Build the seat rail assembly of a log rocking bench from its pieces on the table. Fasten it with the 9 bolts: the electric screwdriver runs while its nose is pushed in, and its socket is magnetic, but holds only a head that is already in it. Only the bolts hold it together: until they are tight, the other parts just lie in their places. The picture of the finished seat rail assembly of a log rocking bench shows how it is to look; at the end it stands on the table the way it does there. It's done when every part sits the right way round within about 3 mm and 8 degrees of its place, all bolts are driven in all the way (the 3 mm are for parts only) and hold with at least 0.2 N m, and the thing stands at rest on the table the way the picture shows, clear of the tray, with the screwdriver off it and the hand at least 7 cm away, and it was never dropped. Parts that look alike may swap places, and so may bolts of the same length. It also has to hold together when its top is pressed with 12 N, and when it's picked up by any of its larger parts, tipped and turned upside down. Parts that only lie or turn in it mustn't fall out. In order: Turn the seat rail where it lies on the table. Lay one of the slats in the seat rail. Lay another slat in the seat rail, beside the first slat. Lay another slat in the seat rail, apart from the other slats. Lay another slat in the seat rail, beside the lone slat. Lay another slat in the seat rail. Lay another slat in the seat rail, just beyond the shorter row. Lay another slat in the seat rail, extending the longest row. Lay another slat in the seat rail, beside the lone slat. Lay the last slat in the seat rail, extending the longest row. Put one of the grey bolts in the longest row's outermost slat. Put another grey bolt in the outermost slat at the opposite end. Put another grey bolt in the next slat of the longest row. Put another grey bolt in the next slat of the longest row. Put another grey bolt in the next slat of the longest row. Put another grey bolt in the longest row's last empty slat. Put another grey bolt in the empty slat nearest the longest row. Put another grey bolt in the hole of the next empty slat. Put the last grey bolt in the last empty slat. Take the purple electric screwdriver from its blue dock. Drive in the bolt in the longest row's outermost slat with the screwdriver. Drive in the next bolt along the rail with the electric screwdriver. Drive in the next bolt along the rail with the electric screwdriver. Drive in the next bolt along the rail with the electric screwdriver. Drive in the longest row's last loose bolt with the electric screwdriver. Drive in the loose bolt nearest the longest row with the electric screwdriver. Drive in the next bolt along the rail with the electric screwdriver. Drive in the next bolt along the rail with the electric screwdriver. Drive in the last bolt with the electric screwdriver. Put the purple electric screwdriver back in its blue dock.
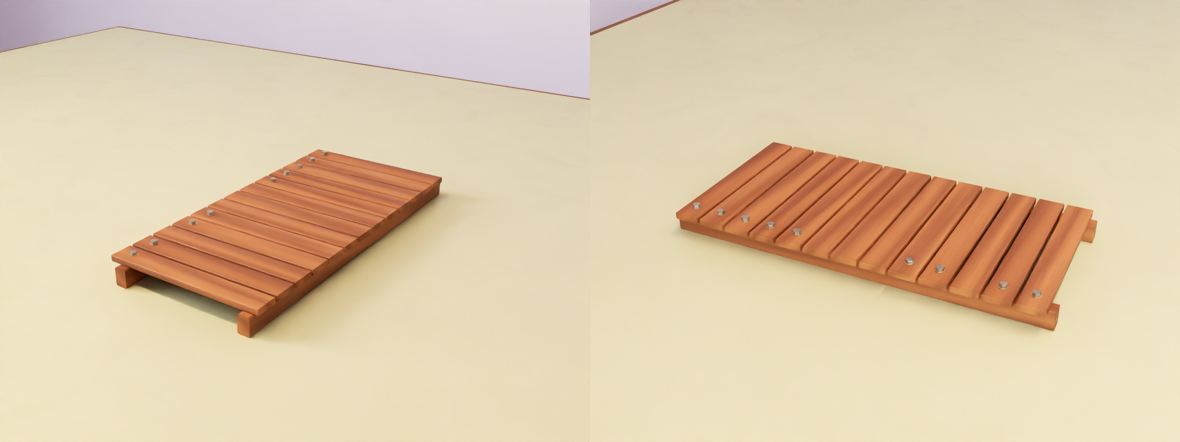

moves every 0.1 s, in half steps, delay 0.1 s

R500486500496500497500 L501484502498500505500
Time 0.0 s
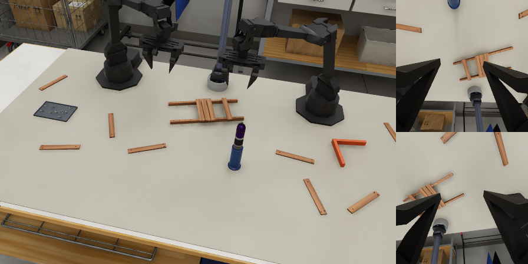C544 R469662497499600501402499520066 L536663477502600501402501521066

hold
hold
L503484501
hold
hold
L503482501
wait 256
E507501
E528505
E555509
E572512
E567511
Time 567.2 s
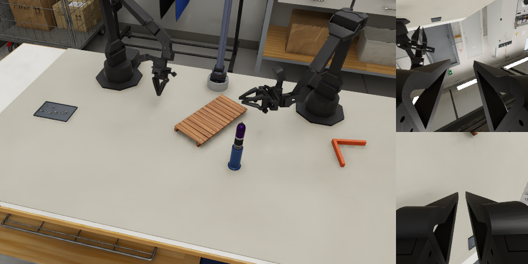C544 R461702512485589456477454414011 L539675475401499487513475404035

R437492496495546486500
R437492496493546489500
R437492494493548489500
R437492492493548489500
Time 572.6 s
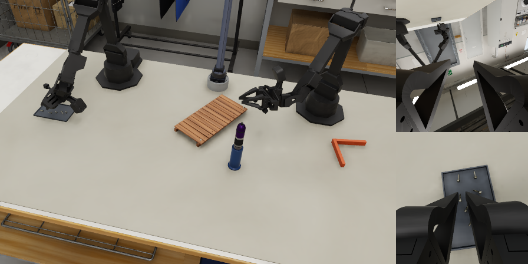C544 R351718505446583516527499596011 L539675475401499487513475404035

hold
hold
hold
hold
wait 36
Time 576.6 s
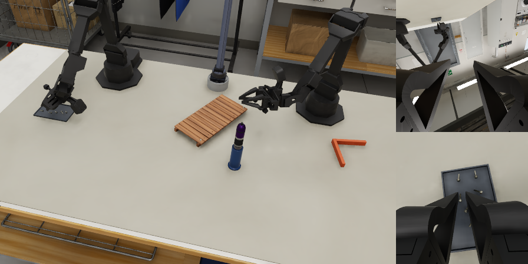C544 R351719505446583516527499596011 L539675475401499487513475404035

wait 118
R495494494
R493496491
R493502489496500502500
R491508487
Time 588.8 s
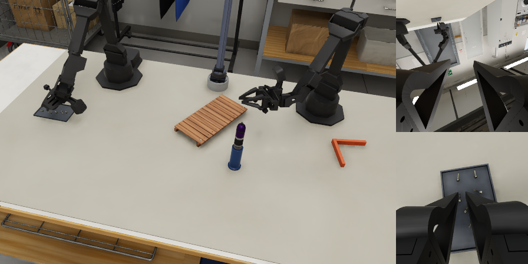C544 R351720505446583516527498596011 L539675475401499487513475404035

R491512487
R491514489
R491512493498500500500
R494508497
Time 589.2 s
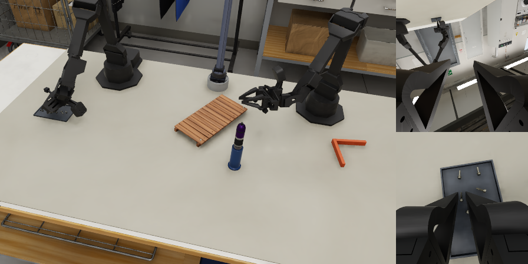C544 R351723504446583516527499596011 L539675475401499487513475404035

R494504499
R496504498500500500500
R496504500
hold
hold
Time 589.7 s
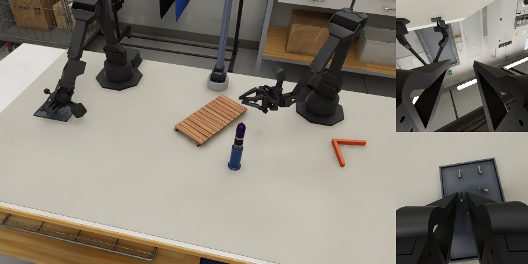C544 R350724504446583516526499596011 L539675475401499487513475404035

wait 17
R496502500500502500489
hold
hold
hold
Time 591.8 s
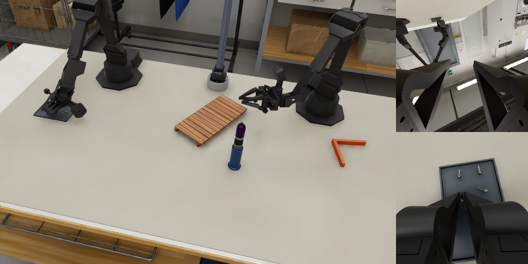C544 R350724504446583516526498596006 L539675475401499487513475404035

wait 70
R496492496498502500500
R493476493494502503500
R495460488492502503500
R501446486
R516436478490500499500
R539434472487502495500
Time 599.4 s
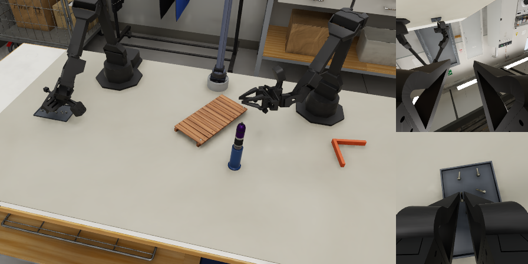C544 R351720504447583516527499596006 L539675475401499487513475404035

R567436467483504490500
R591440464480506484500
R609446463480506478500
R621450463479506476500
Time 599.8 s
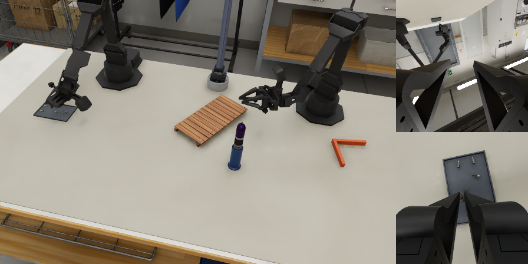C544 R361714501453587513530502595006 L539675475401499487513475404035

R627452463479508474500
R627452463479508474500
R625452463479508472500
R627450465479508472500
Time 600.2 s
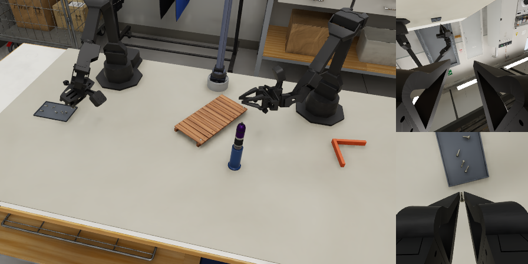C544 R384709496468595507535505594006 L539675475401499487513475404035

R629450464479508472500
R631450464479508472500
R631458462481506472500
R631468462483506472500
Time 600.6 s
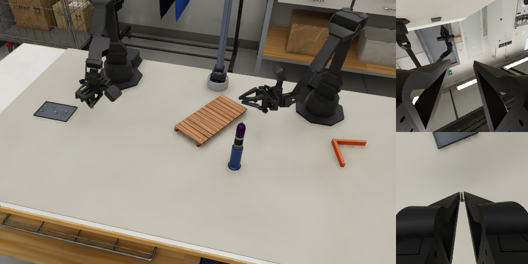C544 R404704491483599500540506591006 L539675475401499487513475404035

R631474462483508472500
R631478462483508472500
R629482464483508472500
R627484465483506472500
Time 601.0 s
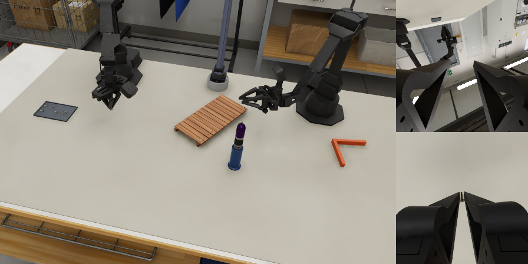C544 R425702487498600493546507589006 L539675475401499487513475404035

R629484464483508472500
R629486464483508472500
R633486462483508470500
R637486462481508470500
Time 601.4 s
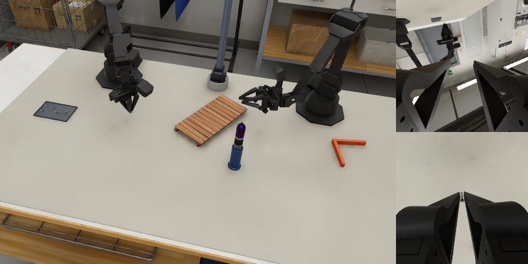C544 R445702482512598486551506586006 L539675475401499487513475404035

R641486459481508470500
R643490461481508472500
R641492463483508472500
R639494463483508470500
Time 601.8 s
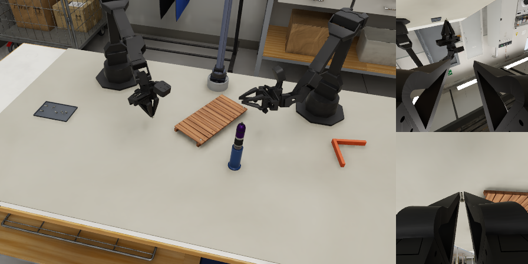C544 R466702477526594477556505583006 L539675475401499487513475404035

R637494466483508470500
R637494466483508470500
R637494468483508470500
R635496468483508470500
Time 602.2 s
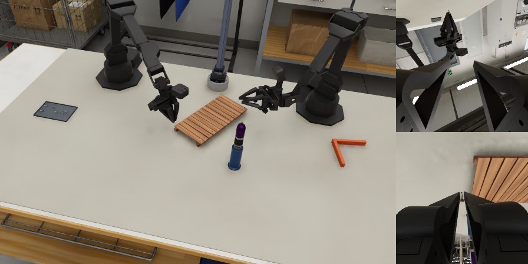C544 R487704473538587469561502580006 L539675475401499487513475404035

R630500470483508472500
R618504474485508473500
R600506480488506479500
R579508484490504483500
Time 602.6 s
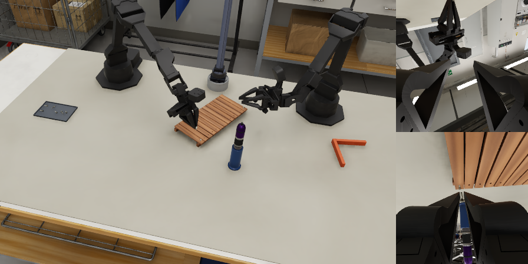C544 R505707470547580462564499577006 L539675475401499487513475404035

R553506486
R531502487495502492500
R517496488
R511488491498502496500
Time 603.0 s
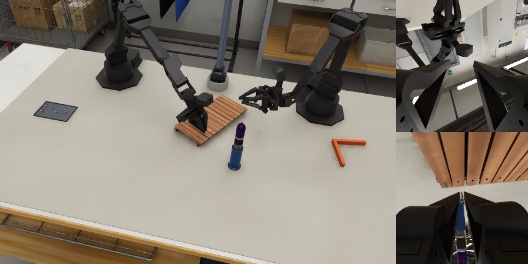C544 R511711469549578460565498576006 L539675475401499487513475404035

hold
hold
hold
hold
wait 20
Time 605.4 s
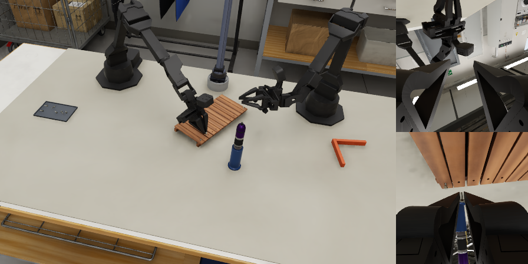C544 R511711469549578460565498576006 L539675475401499487513475404035

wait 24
R506482495
R502482498
R498478498496500496500
R494474499
R492470497493500495500
R491468493
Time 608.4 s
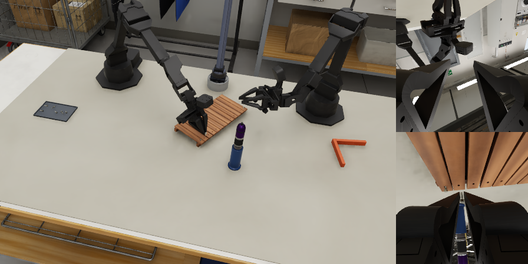C544 R510713469548578461565498576006 L539675475401499487513475404035

R491474491493502495500
R493486493496502496500
R497496494498502498500
R501498494
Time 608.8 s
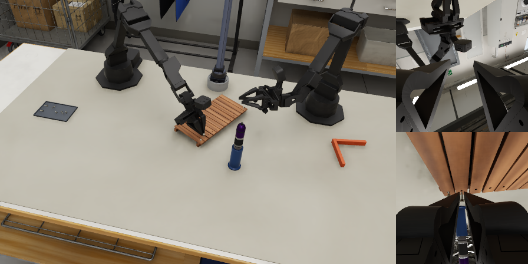C544 R509714469548578461565498576006 L539675475401499487513475404035

R501500492
R501502492
hold
R501496494
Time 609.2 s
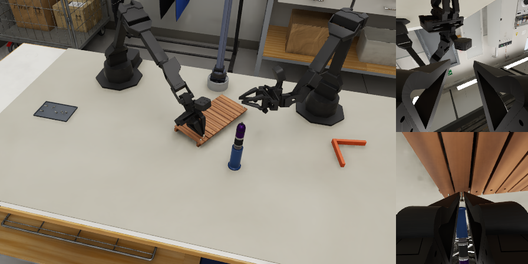C544 R509715469548578460565498576006 L539675475401499487513475404035

hold
hold
hold
hold
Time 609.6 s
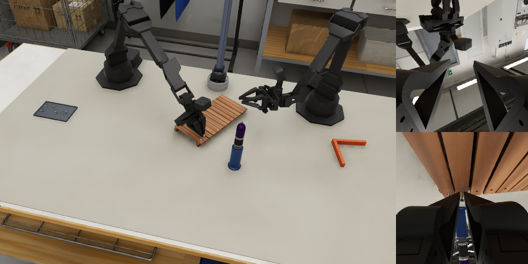C544 R509715469548578460565498576006 L539675475401499487513475404035

hold
hold
hold
hold
hold
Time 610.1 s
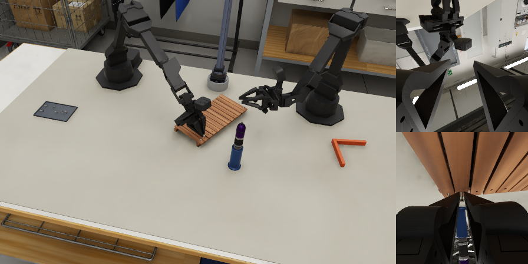C544 R509715469548578460565498576006 L539675475401499487513475404035

hold
hold
hold
hold
hold
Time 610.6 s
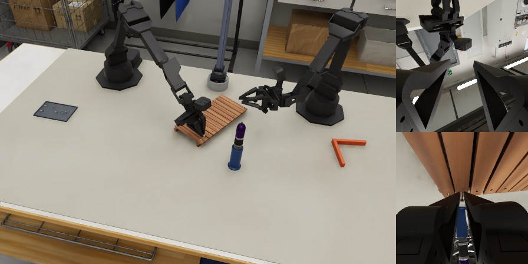C544 R509715469548578460565498576006 L539675475401499487513475404035

hold
hold
hold
hold
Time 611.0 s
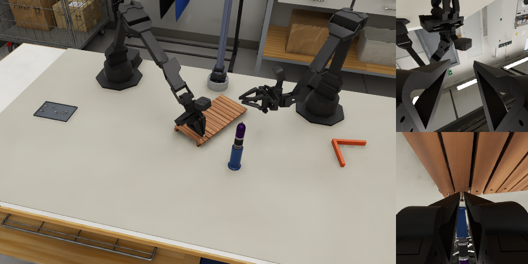C544 R509715469548578460565498576006 L539675475401499487513475404035

hold
hold
hold
hold
hold
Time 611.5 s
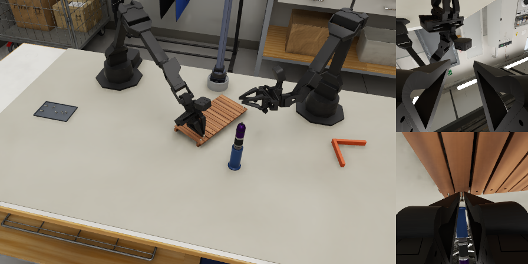C544 R509715469549578460565498576006 L539675475401499487513475404035

hold
hold
hold
hold
hold
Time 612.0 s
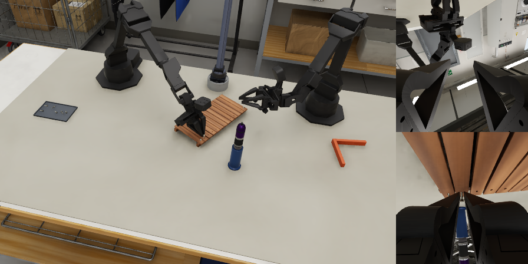C544 R509715469549578460565498576006 L539675475401499487513475404035

hold
hold
hold
hold
hold
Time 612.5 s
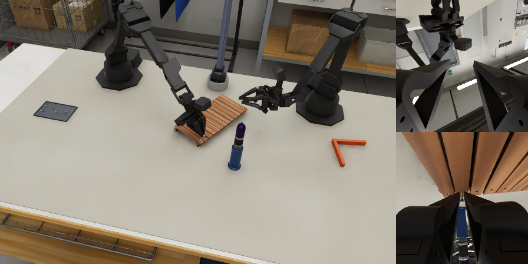C544 R509715469549578460565498576006 L539675475401499487513475404035

hold
hold
hold
hold
